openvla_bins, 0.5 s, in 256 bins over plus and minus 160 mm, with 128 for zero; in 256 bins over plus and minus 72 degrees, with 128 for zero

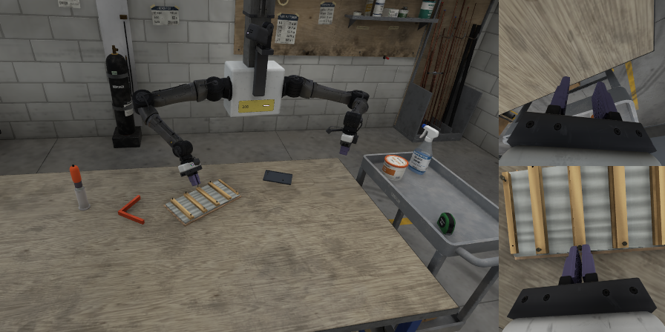R -258 80 1548, 34 93 9, -67 31 -67, 6. L 494 -81 1669, -6 84 54, 45 -46 77, 39. Base. Camera 969, 6 -84 -54

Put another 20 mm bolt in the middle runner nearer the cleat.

129 132 128 128 128 128 9 128 128 128 128 128 128 106 128 128 128
